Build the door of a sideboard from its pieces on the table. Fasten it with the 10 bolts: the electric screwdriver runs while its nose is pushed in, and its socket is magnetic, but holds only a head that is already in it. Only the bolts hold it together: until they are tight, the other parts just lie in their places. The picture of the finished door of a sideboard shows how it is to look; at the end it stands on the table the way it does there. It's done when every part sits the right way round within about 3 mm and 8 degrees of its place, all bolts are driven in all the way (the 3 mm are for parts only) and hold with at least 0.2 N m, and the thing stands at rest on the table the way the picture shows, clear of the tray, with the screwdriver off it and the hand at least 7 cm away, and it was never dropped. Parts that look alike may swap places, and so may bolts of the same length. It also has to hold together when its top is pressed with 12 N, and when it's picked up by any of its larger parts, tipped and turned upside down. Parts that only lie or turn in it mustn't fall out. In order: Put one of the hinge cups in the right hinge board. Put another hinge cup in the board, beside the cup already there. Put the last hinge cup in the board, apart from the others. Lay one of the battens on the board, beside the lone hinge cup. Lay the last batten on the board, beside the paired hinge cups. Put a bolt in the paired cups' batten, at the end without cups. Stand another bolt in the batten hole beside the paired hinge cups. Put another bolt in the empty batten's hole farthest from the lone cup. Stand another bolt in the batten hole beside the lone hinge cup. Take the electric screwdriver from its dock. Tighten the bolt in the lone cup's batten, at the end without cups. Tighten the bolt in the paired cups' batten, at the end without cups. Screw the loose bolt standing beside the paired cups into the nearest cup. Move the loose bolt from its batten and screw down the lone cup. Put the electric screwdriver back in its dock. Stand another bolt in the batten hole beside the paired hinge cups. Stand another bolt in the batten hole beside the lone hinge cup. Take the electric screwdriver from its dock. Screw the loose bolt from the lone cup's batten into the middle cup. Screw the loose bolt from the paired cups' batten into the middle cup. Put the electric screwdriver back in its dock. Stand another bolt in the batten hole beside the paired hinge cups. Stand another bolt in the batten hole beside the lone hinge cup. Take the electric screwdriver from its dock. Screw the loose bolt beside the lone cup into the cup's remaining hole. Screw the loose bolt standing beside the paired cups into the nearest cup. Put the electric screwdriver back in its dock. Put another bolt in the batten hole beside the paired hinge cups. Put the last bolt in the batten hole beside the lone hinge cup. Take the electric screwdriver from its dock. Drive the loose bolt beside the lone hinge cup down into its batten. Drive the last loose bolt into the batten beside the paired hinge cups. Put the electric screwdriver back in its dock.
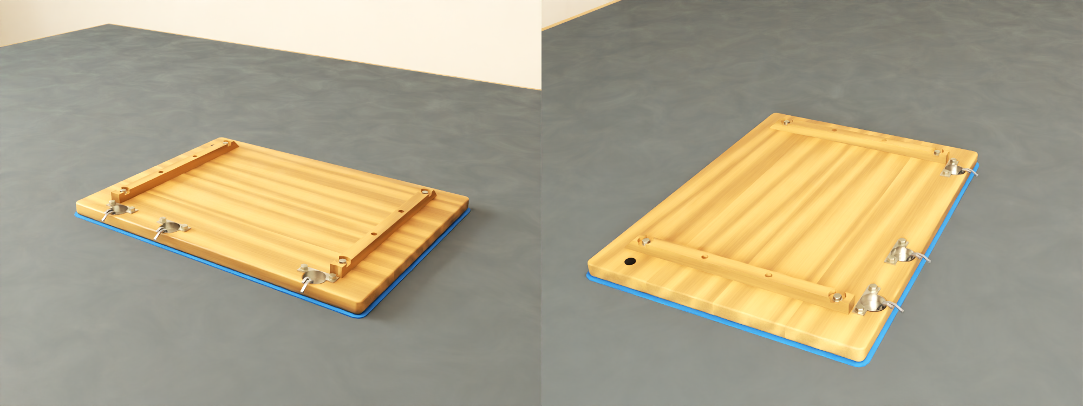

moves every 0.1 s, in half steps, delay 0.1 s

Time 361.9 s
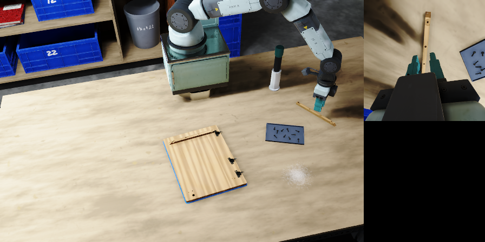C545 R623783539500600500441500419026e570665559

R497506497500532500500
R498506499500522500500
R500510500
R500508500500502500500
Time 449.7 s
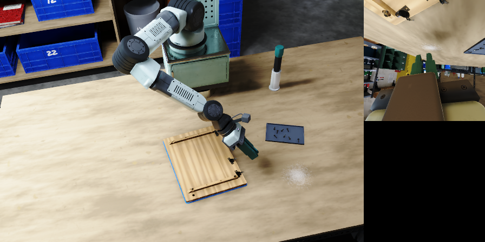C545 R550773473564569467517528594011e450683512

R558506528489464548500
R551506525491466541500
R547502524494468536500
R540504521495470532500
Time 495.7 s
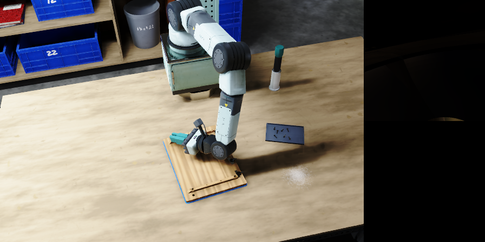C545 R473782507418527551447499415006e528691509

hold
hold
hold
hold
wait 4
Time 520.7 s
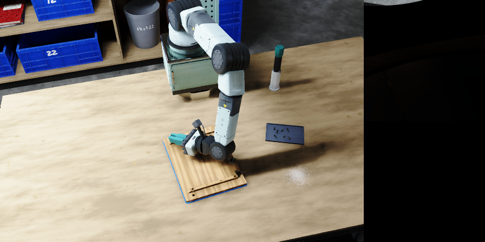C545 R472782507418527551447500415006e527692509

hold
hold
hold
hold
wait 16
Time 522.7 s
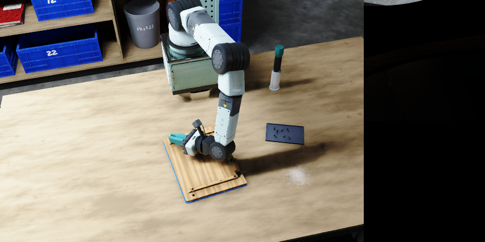C545 R472782507418527551447500415006e527692509

hold
hold
hold
hold
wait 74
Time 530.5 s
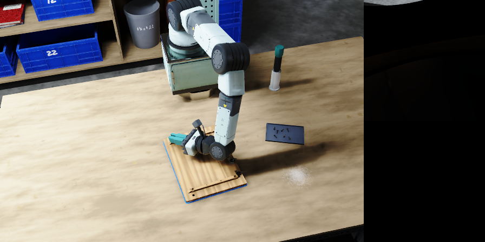C545 R472782507418527551447500415006e527692509

hold
hold
hold
hold
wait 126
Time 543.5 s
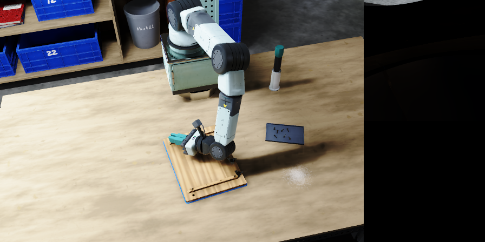C545 R472783507418527551447500415006e527692509

hold
hold
hold
hold
hold
hold
hold
R500504500
R500502500
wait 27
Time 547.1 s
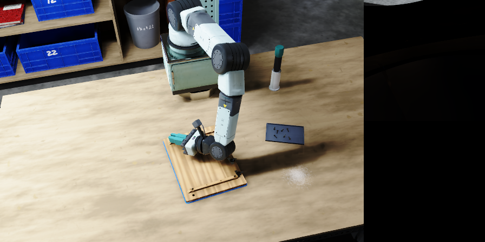C545 R472783507418527551447500415006e527692509

hold
hold
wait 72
R502500501
R502496501
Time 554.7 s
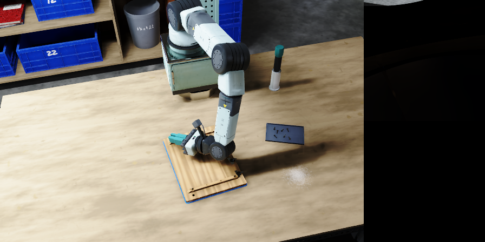C545 R472783507418527551447500415006e527692509

R502492501
R500490502
R498490500
R500486500
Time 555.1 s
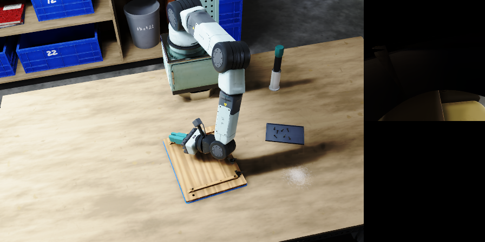C545 R472781507418528551447500415006e528690509

R506484501
R519482502497500497500
R536478504494500491500
R557478505486500483500
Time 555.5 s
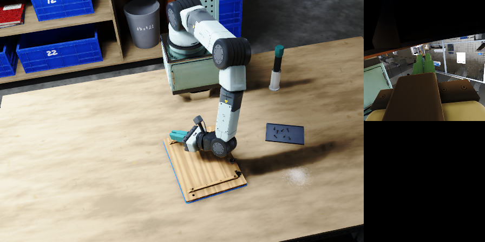C545 R474778508419529551447499415006e528686510

R576482509478502474500
R591490510468506470500
R599496512465510471500
R603500511463512472500
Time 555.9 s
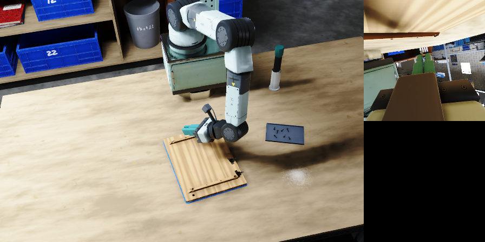C545 R491774509427552544445493417006e533667517

R607502508461516472500
R607506508461518472500
R605508510463520474500
R602510513465520473500
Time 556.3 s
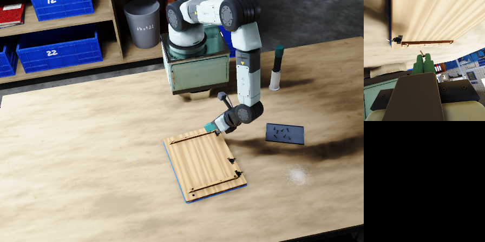C545 R513775511444576533434483427006e536655525

R604510513467522473500
R605510510469522472500
R604510506471524472500
R607512508471524472500
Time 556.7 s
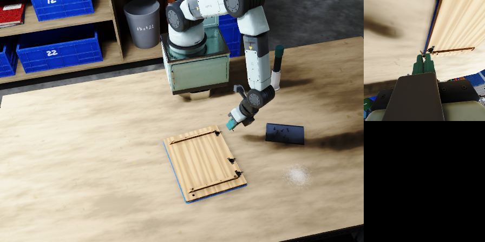C545 R532777513462590522421481442006e539650531

R607516508473526473500
R605518508476526475500
R605518508478526474500
R605518510480526474500
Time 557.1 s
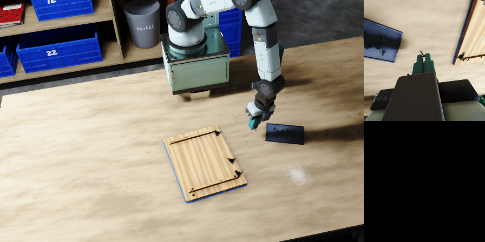C545 R555780515482598508409487461006e545648537

R601520509484526475500
R596522508490526482500
R592522507494524491500
R581520506497518497500
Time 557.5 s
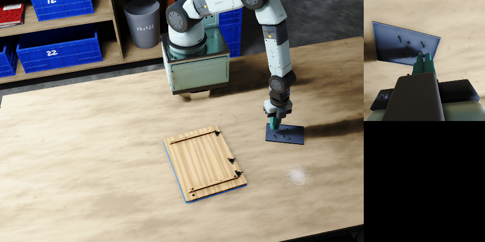C545 R576785517499600498402498480006e553652543

R567520507500514498500
R552520504
R540520503500504500500
R523516501
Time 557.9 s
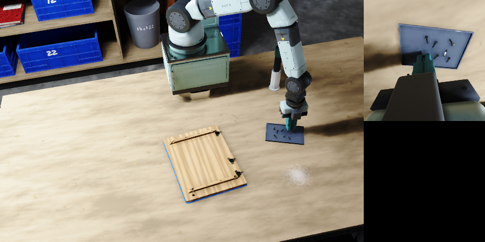C545 R591789518500600497400500491006e561660548

R512512499
R504506499500500498500
R502502500
R500500500500500500515
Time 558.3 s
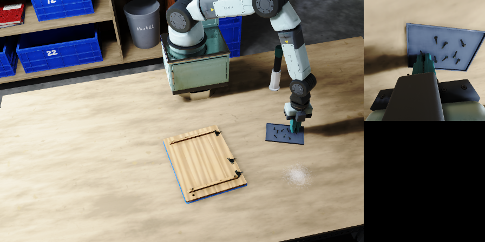C545 R594792518500600497400500492006e563663548

R500500500500500500505
hold
hold
hold
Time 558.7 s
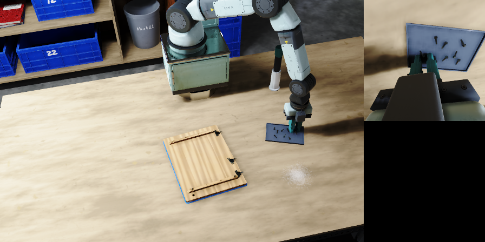C545 R594792518500600496400500492011e563663548

hold
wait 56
R500498500
R500488500
R505476495
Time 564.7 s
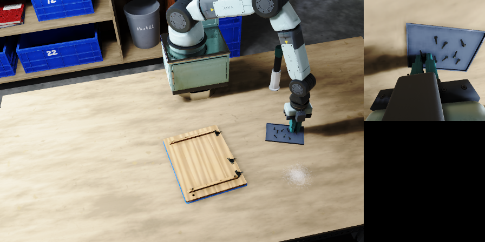C545 R594791518501600496400500492011e563663548

R518468481498500500500
R530468468496500501500
R531480466496500499500
R526496471496500499500
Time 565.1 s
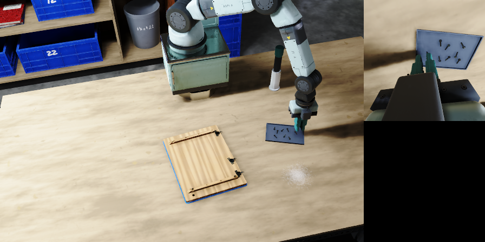C545 R599785513500600495400500492011e563660549

R516506480
R508508490
R501506496
R500504498
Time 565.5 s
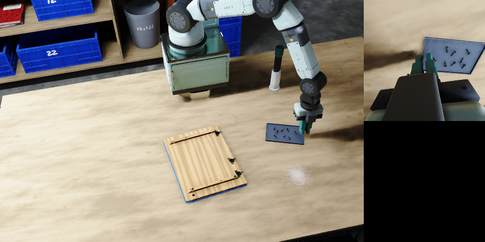C545 R602786510501600493400500492011e564663548

hold
hold
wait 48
R500496502500498500500
R499488502500496500500
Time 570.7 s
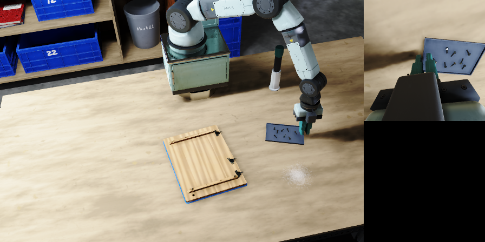C545 R602786510501600493400500492011e564664548

R497486503500486502500
R494490501500472502500
R492494502501458504500
R493496504503448503500
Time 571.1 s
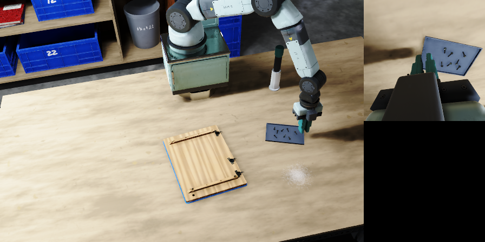C545 R601784510501600493403499477011e563662548

R490498502503440503500
R490498502503438503500
R490498502503438503500
R490498502503436503500
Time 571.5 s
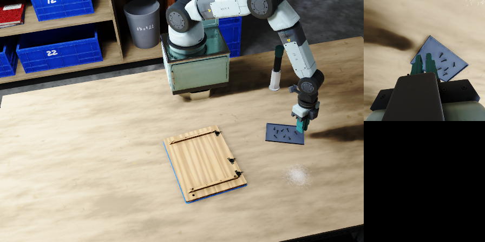C545 R599783511500600496421498438011e559660543

R490498500502436501500
R492498500502438501500
R492500500502438501500
R492500502502438501500
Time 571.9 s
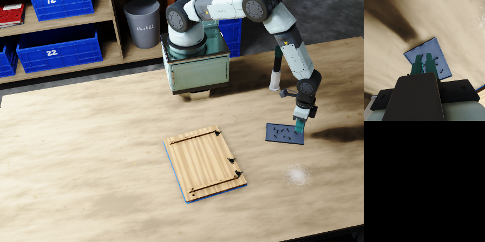C545 R597783511500600498457498410011e554659538

R492502500502436501500
R492502500502436501500
R494502499502436501500
R496500499502438501500
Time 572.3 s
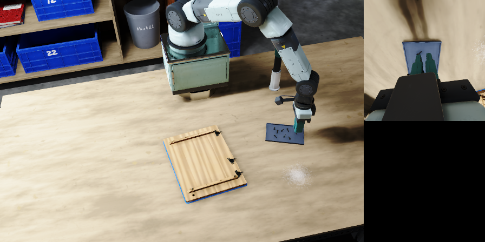C545 R595783511500600500508500400011e549660532

R496500499502436500500
R496502499502436500500
R496502499502438500500
R496502501504438499500
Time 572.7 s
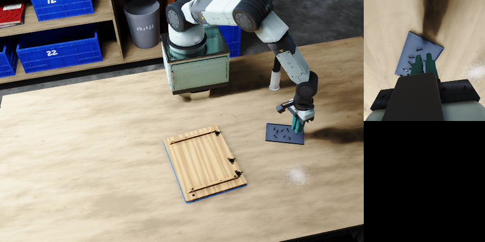C545 R594784511500600501547501412011e546662528

R496502501504436499500
R499502502504438499500
R499502502501436498500
R499504502501436498500
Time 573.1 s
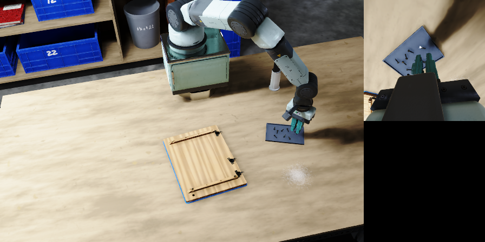C545 R594784511499600504582503442011e542664524

R499504504503438497500
R501504506503440497500
R501504504501448498500
R501504504501454498500
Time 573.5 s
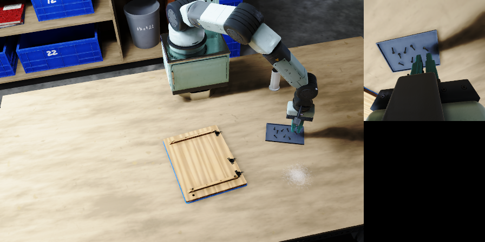C545 R594785512499600505599502483011e538667520

R499504502503462497500
R499504502501470498500
R499506504501480498500
R499508504500490500500
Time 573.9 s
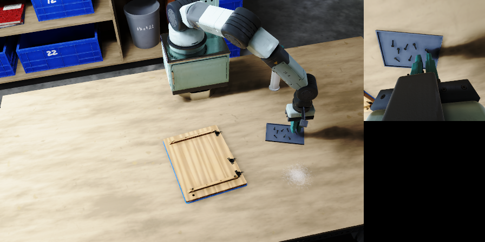C545 R594785512499600506600500509011e536670518

R499506502
R500502502500500500500
hold
hold
hold
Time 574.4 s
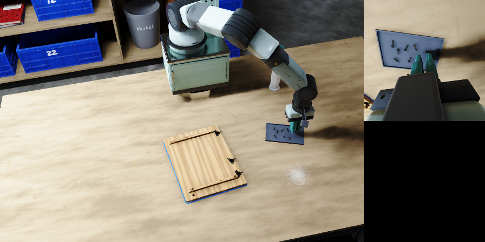C545 R593786513499600507599500512011e536671518

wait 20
R497500495496500499500
R492502485487500499500
R486506477477498497500
R480512468466498496500
R480514466466498496500
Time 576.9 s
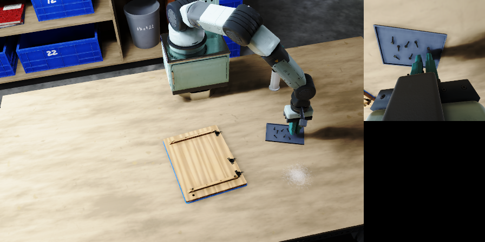C545 R592787510500600498599500512011e538667520

R484518475477498497500
R490518484487500499500
R494514493494500499500
R500506498e502504500
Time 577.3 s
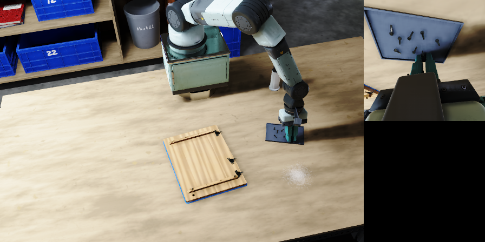C545 R588791505502598480599500513011e546663528

hold
R500502498500500500489
hold
hold
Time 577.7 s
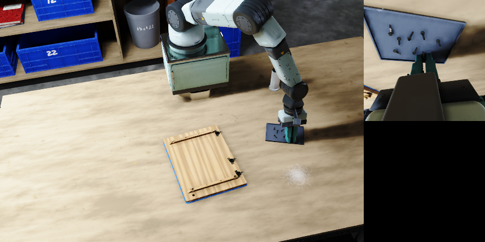C545 R588791504503598479599500513010e546664528

R502502500
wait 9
R500500500
R500496502
R503494505
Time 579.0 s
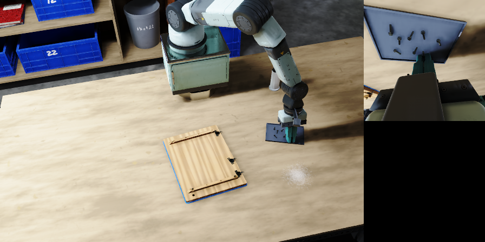C545 R588791504503598479599500513006e546664528

R507496513
R508500517
R509504514
R506506509
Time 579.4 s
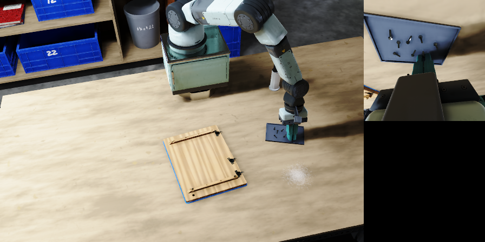C545 R589791507503598479599500513006e547663529

hold
R500502500
R500502500500500500514
R500502500500500500504
hold
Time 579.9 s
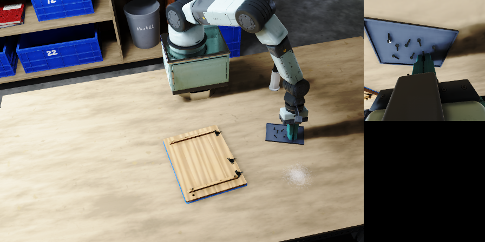C545 R590791508503598479599500513006e548664529

hold
hold
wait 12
R500500500504502501500
R500498498511502502500
